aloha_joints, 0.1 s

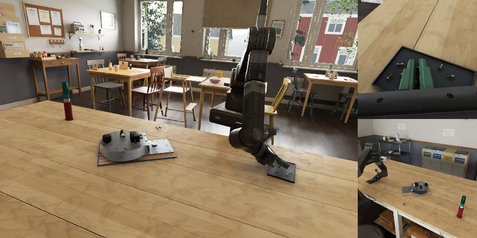R joints -24 69 76 65 72 37, 426 339 782, -49 73 -48, 83 56 0, 7. Torso joints 463. Base. Camera 1309 374 1227, -80 -50 -34, -55 84 5
[-0.410, 1.197, 1.321, 1.130, 1.263, 0.643, 0.06, 0.463, 0.000, 0.000, 0.000]

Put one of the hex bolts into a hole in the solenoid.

[-0.401, 1.164, 1.334, 1.118, 1.278, 0.659, 0.03, 0.463, 0.000, 0.000, 0.000]
